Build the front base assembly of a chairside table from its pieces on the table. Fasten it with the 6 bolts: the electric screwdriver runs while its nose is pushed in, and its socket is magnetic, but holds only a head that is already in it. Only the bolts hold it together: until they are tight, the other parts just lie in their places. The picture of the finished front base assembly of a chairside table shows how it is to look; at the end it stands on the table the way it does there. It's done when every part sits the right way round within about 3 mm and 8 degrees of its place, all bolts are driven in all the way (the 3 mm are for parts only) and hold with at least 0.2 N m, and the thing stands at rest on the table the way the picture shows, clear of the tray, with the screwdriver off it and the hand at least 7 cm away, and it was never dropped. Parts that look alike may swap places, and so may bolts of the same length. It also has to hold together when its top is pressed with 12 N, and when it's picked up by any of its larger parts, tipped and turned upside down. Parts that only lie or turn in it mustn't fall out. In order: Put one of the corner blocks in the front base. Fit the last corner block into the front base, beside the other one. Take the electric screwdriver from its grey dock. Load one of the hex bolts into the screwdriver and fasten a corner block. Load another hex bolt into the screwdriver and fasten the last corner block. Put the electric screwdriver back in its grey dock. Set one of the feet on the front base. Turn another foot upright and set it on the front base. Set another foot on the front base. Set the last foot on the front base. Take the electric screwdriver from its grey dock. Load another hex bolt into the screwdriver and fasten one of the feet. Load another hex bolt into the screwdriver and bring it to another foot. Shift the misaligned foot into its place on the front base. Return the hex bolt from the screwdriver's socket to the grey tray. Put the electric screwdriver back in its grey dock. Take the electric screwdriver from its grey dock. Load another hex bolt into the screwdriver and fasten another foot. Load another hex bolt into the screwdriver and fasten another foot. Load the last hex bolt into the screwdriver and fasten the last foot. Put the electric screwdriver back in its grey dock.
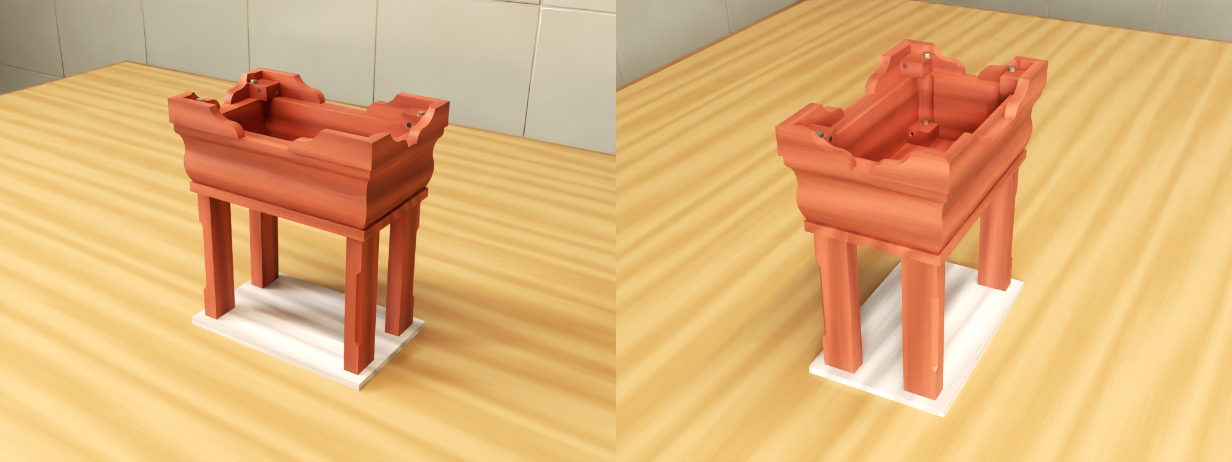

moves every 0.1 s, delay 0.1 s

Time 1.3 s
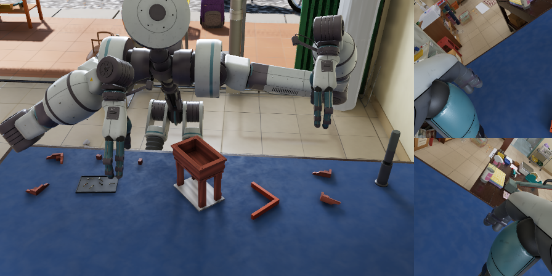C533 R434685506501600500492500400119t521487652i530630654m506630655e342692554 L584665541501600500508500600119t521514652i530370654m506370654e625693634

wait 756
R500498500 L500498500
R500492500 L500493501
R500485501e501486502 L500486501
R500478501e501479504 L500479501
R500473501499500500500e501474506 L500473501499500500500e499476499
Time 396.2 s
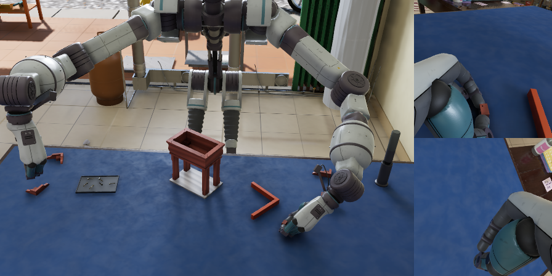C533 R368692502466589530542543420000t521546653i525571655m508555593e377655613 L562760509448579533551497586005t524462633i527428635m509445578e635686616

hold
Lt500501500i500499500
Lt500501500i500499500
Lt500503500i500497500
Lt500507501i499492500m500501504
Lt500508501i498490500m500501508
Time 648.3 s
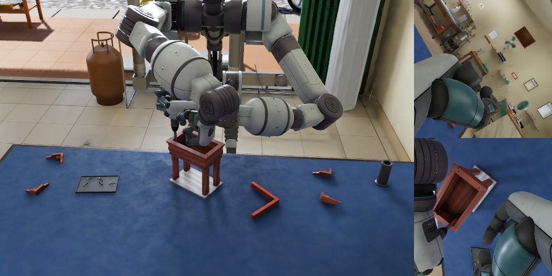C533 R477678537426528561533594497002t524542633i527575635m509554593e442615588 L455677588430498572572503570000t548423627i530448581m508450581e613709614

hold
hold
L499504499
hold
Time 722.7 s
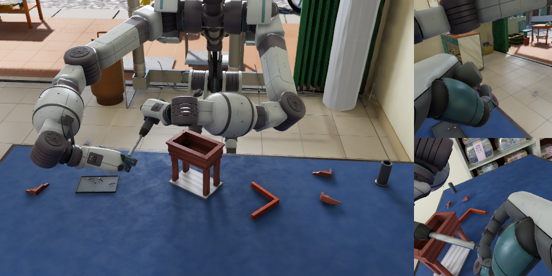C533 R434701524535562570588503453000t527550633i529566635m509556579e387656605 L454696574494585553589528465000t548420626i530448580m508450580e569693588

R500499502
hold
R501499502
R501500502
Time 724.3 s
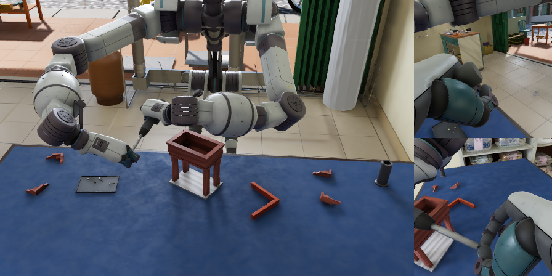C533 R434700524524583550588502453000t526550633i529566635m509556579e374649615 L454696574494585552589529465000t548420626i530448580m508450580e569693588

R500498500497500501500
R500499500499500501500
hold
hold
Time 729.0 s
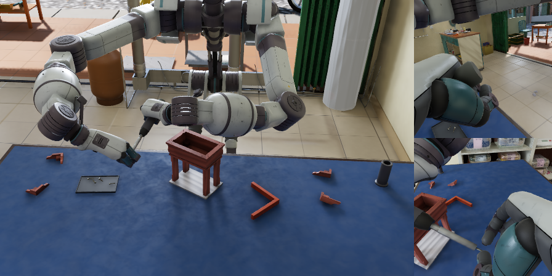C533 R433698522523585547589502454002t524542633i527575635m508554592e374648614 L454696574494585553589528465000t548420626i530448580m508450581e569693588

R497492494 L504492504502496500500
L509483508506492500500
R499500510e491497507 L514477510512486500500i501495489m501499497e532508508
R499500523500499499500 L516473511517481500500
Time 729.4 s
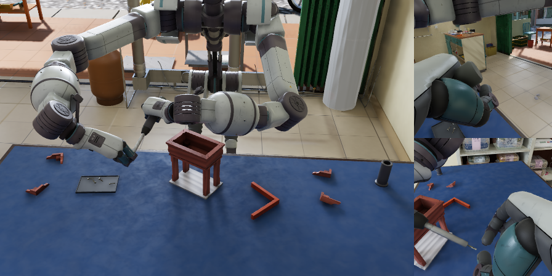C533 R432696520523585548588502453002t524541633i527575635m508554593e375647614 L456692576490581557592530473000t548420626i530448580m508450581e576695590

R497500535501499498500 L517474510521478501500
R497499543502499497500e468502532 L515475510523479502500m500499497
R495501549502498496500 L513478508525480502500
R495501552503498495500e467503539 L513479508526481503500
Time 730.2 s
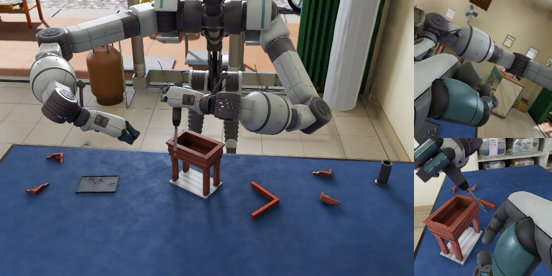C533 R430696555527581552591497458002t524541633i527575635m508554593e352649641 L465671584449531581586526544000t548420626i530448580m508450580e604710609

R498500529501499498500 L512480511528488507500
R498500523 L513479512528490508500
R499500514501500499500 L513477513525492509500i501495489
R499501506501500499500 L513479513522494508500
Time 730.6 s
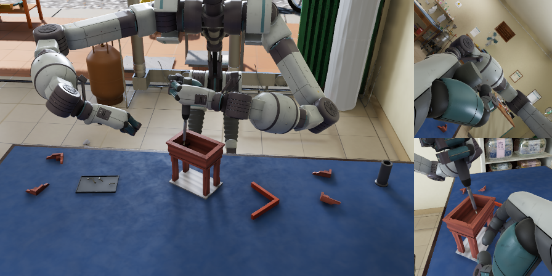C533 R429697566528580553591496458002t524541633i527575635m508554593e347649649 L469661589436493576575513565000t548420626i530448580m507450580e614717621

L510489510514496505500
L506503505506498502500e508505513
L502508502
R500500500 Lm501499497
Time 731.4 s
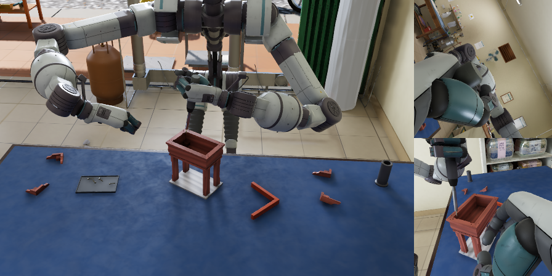C533 R429697567529579553591495458002t524541633i527575635m508554593e347649649 L472658592433476570571506570000t548420626i530448580m508450580e617720627

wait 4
Lm500499497
Li501496489
hold
hold
hold
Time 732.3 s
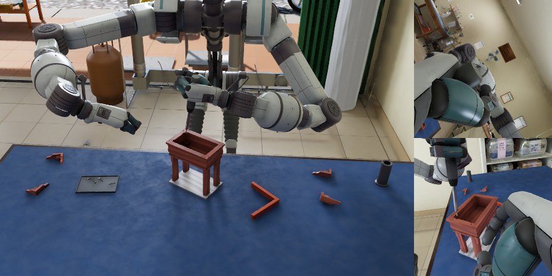C533 R429697567529579553591495458002t524541633i527575635m508554593e347649649 L472658592433476570571506570000t548420626i530448580m508450580e617720627

hold
hold
hold
hold
Lm500499498
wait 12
Lt496490491m500500498
hold
hold
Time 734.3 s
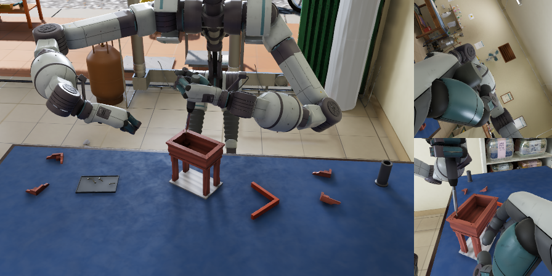C533 R429697567529579553591495458002t524541633i527575635m508554593e347649649 L472658592433476570571506570000t547420625i530448580m508450580e617720627

Lt496490492
hold
Lm500499498
Lt496490493
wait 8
Li501495490
hold
hold
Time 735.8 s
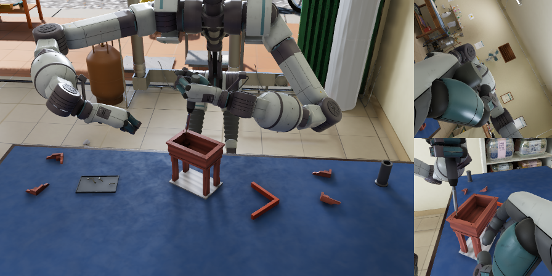C533 R429697567529579553591495458002t524541633i527575635m508554593e347649649 L472658592433476570571506570000t547420625i530448580m508450580e617720627

hold
Lt497490493
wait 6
Li502496490
Lm500498498
hold
hold
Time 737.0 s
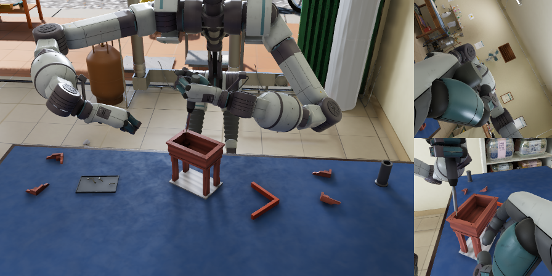C533 R429697567529579553591495458002t524541633i527575635m508554593e347649649 L472658592433476570571506570000t548420626i530448580m508450580e617720627

hold
hold
Lt496489493m500499497
hold
Li501496489
hold
hold
hold
Lt496489491
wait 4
Li501496489
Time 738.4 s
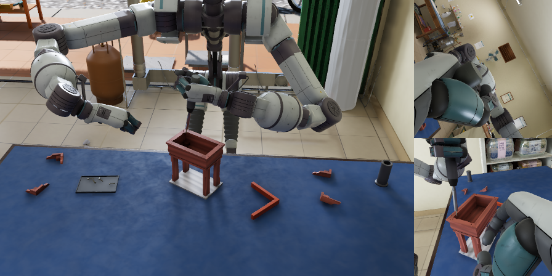C533 R429697567529579553591495458002t524541633i527575635m508554593e347649649 L472658592433476570571506570000t548420626i530448580m508450580e617720627

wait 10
Li500496489m501499498
hold
hold
Lt496490491i501496489
hold
Lt496490492m500500498
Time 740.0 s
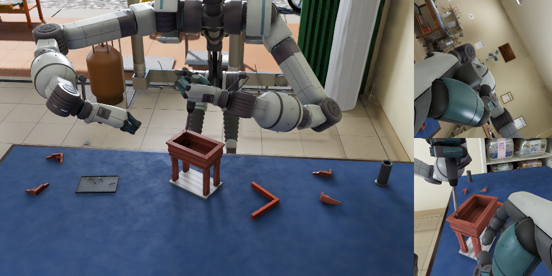C533 R429697567529579553591495458002t524541633i527575635m508554593e347649649 L472658592433476570571506570000t547420625i530448580m508450580e617720627

hold
hold
Lm500499498
hold
Lm499499498
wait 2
Li502496489
hold
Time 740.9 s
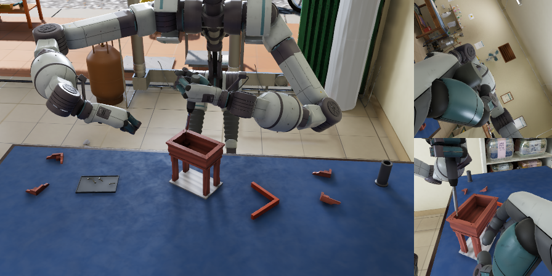C533 R429697567529579553591495458002t524541633i527575635m508554593e347649649 L472658592433476570571506570000t547420625i530448580m507450580e617720627

Lt496490493
Lm501499498
hold
hold
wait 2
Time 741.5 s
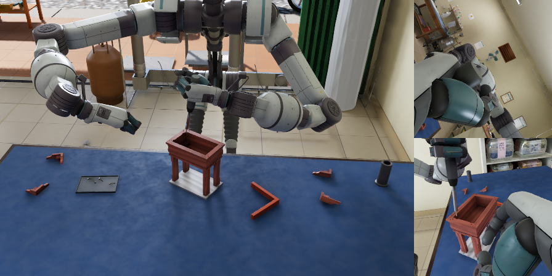C533 R429697567529579553591495458002t524541633i527575635m508554593e347649649 L472658592433476570571506570000t547420626i530448580m508450580e617720627

hold
hold
Li501496489
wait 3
L500501500500500500500m500499497
L500507499
L499513498500500501500
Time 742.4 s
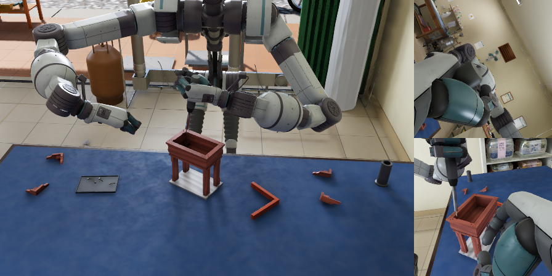C533 R429697567529579553591495458002t524541633i527575635m508554593e347649649 L472658592433476570571506570000t547420626i530448580m508450580e617721628

L499516497m499499498
L498516498501500501500e496508507
L498513500
L498511501
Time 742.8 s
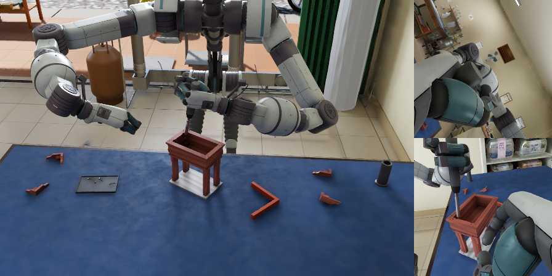C533 R429697567529580553591495458002t524541633i527575635m508554593e347649649 L472665591433474570571506570000t547420626i530448580m507450580e615725631

Lm500499498
hold
hold
L500500501m501499498
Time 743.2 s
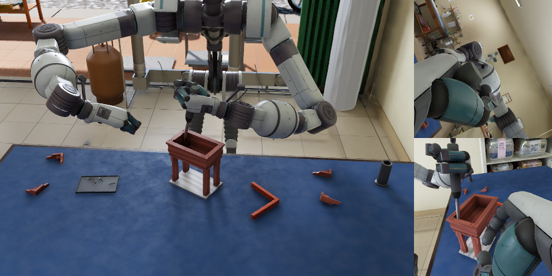C533 R429697567529579553591495458002t524541633i527575635m508554593e347649649 L472667591433473570571506570000t547420626i530448580m507450580e614726632

hold
hold
L500499500
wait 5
Lm500499498
hold
hold
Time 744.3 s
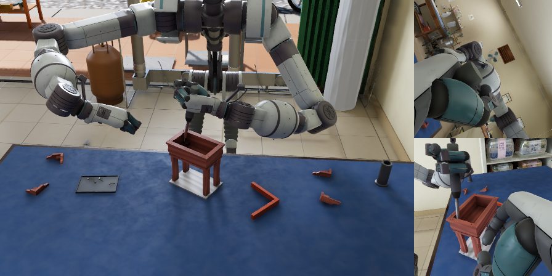C533 R429697567529579553591495458002t524541633i527575635m508554593e347649649 L472667591433473570571506570000t547420626i530448580m508450580e615726632

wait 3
Lm499499498
hold
Lt496489492
hold
hold
Lm500499498
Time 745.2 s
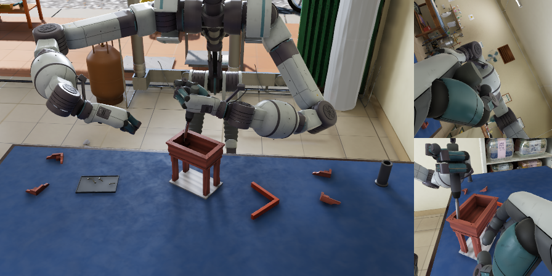C533 R429697567529579553591495458002t524541633i527575635m508554593e347649649 L472667591433473570571506570000t547420626i530448580m507450580e615726632

Lm501499498
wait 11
Lm500499497
L499500501
L499501501499500499500
L499502501
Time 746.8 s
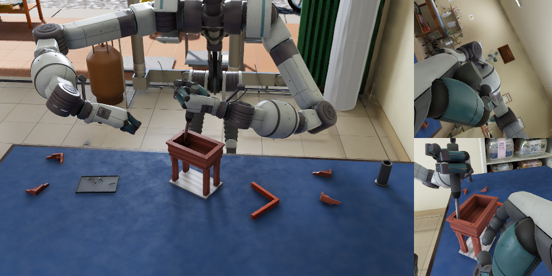C533 R429697567529579553591495458002t524541633i527575635m508554593e347649649 L471667591433473570571506570000t547420626i530448580m508450580e614726632

L500502500
L500502500
L500502501499500500500
Lm499499498
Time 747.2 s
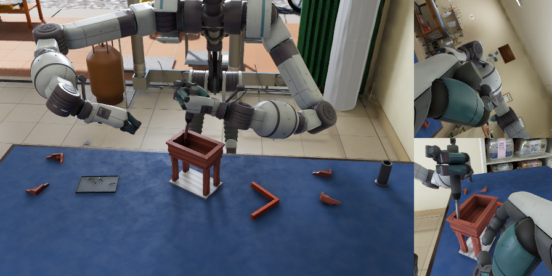C533 R429697567529579553591495458002t524541633i527575635m508554593e347649649 L471668591433474570571506570000t547420626i530448580m508450580e614726633

hold
hold
L501500500
Lm500499498
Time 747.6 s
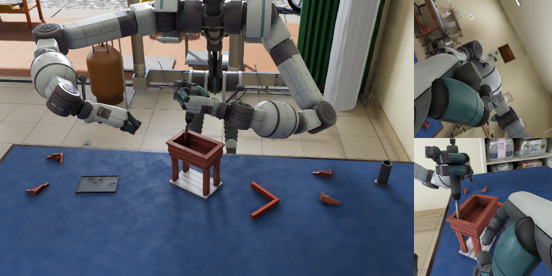C533 R429697567529580553591495458002t524541633i527575635m508554593e347649649 L471668592433475570571506570000t547420626i530448580m507450580e615726633

L501500499
L501500499
Lm501499498
L501500499
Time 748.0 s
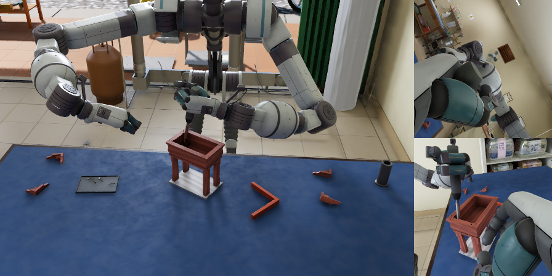C533 R429697567529579553591495458002t524541633i527575635m508554593e347649649 L472668591433474570571506570000t547420626i530448580m507450580e615726633

hold
L500501500
hold
hold
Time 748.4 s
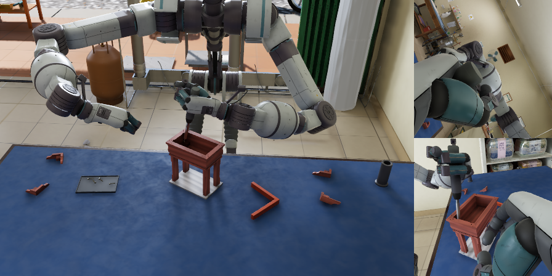C533 R429697567529580553591495458002t524541633i527575635m508554593e347649649 L472668591433474570571506570000t547420626i530448580m508450580e614726633

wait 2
L500501500
Lm499499497
hold
Li500496489
hold
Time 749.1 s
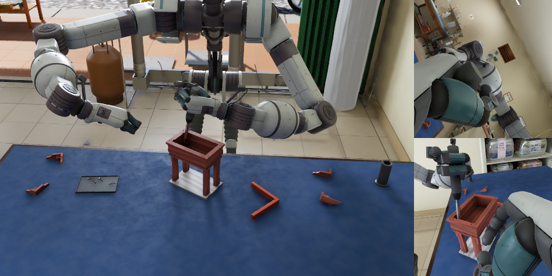C533 R429697567529580553591495458002t524541633i527575635m508554593e347649649 L472668591433475570571506570000t547420626i530448580m507450580e615726633

Lm500499497
hold
Li501496489
hold
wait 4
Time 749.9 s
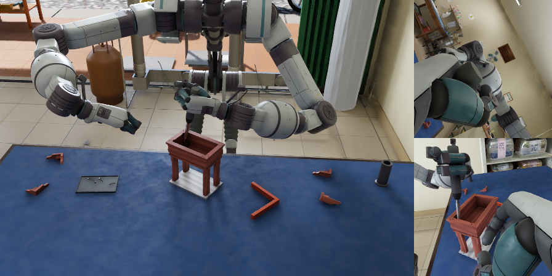C533 R429697567529580553591495458002t524541633i527575635m508554593e347649649 L472668591433475570571506570000t547420626i530448580m507450580e615726633

hold
Lm501499497
hold
hold
Lm500499497
hold
Li501496489
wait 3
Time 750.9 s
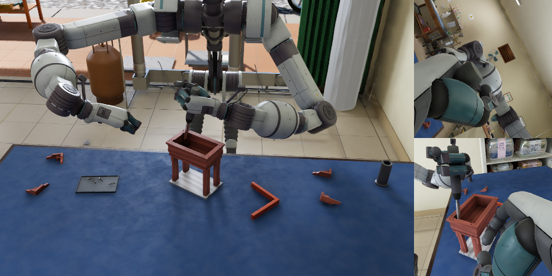C533 R429697567529580553591495458002t524541633i527575635m508554593e347649649 L472668591433475570571506570000t547420626i530448580m507450580e615726633

hold
hold
Lm499499497
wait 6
Lm500500497
hold
hold
Lm501499497
Li502496489
hold
Lm500499497
L500500499
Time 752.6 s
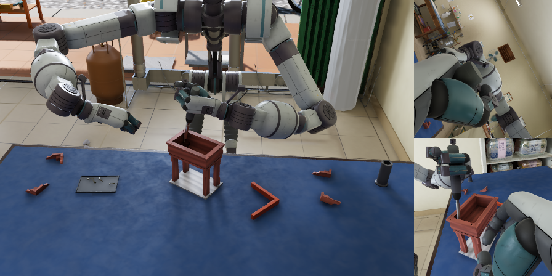C533 R429697567529580553591495458002t524541633i527575635m508554593e347649649 L472668591433475570571507570000t548420626i530448580m508450580e615726633

L501498498
L500497498i501496489
hold
L499498501
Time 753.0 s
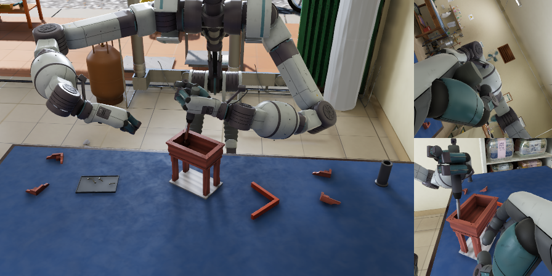C533 R429697567529579553591495458002t524541633i527575635m508554593e347649649 L472668591433474570571506570000t548420626i530448580m508450580e614726633

L499499502
L499500502m499499497
L499501501
L499501500
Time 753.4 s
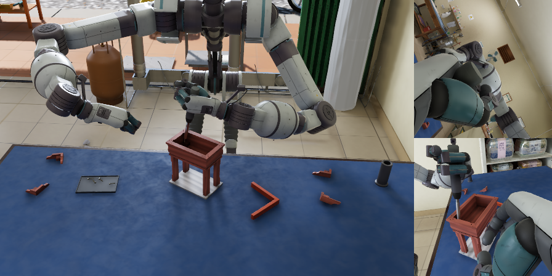C533 R429697567529580553591495458002t524541633i527575635m508554593e347649649 L472668591433474570571506570000t548420626i530448580m507450580e614726633

Li501496489m500499498
L500500500
L501500500
hold
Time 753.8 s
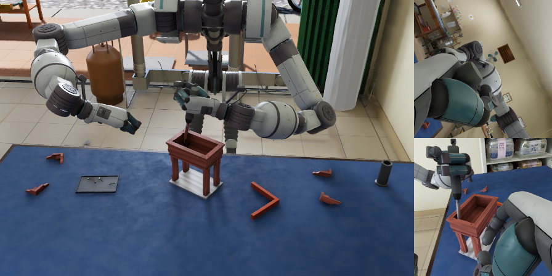C533 R429697567529579553591495458002t524541633i527575635m508554593e347649649 L472668591433474570571506570000t548420626i530448580m507450580e614727633

L502500500
L502500499
hold
L501500499
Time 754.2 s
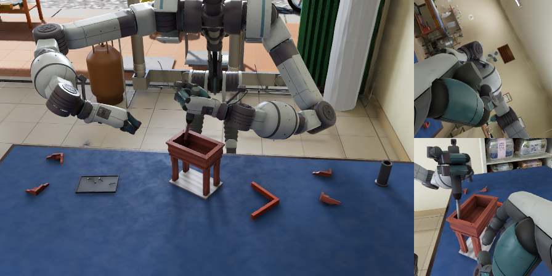C533 R429697567529579553591495458002t524541633i527575635m508554593e347649649 L472668591433474570571506570000t548420626i530448580m507450580e614727633

Lm501498498
L500501500
hold
hold
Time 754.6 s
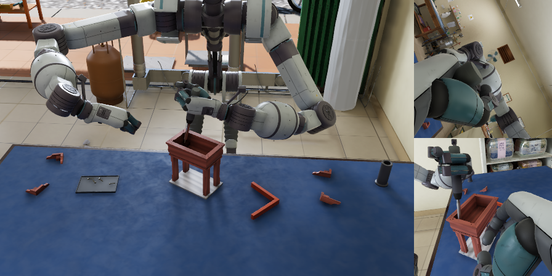C533 R429697567529579553591495458002t524541633i527575635m508554593e347649649 L472669591433474570571506570000t548420626i530448580m508450581e614727633

Lm500499497
hold
hold
hold
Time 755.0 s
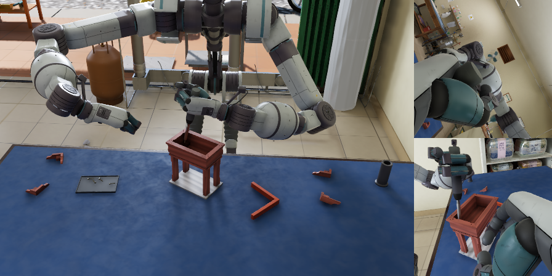C533 R429697567529579553591495458002t524541633i527575635m508554593e347649649 L472669591433474570571506570000t548420626i530448580m508450580e614727633

hold
hold
hold
Lm499499497
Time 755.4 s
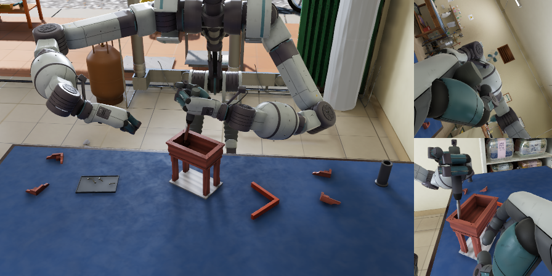C533 R429697567529579553591495458002t524541633i527575635m508554593e347649649 L472669591433474570571506570000t548420626i530448580m508450580e614727633

hold
hold
hold
hold
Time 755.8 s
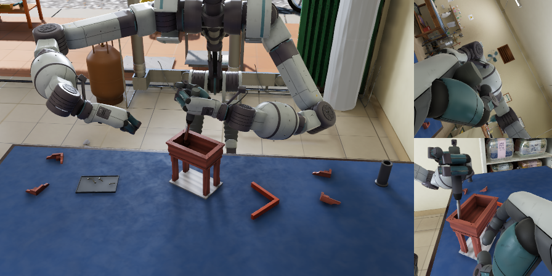C533 R429697567529579553591495458002t524541633i527575635m508554593e347649649 L472669591433474570571506570000t548420626i530448580m507450580e614727633

hold
Li501496490m500499498
hold
Lm501499498
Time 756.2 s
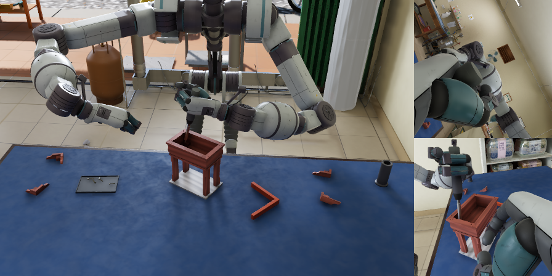C533 R429697567529579553591495458002t524541633i527575635m508554593e347649649 L472669591433474570571506570000t548420626i530448580m507450580e614727633

hold
hold
hold
hold
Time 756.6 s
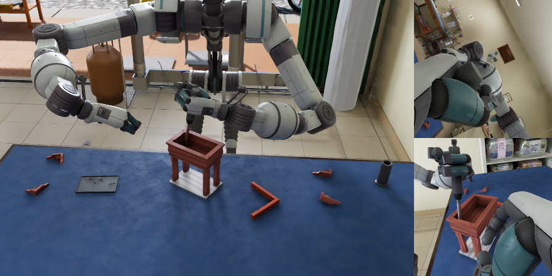C533 R429697567529579553591495458002t524541633i527575635m508554593e347649649 L472669591433474570571506570000t548420626i530448580m508450580e614727633

hold
Li501496489
hold
hold
Lm500500498
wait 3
Lm499499498
hold
